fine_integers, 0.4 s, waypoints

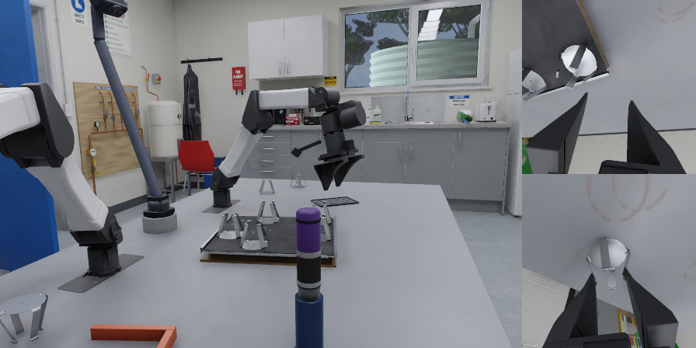R 204 -729 58, 19 -13 -97, 58 82 0, 43. L 483 155 124, 23 -9 -97, 39 92 1, 60. Camera 672 -941 344, -34 93 -16, 94 34 -3
20446,-72948,5783,8787,27759,-1016,4285,48292,15451,12423,5837,28348,-575,5965

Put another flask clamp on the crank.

20626,-73482,8319,8715,27615,-1303,3270,49383,27023,11424,-255,28996,817,5966
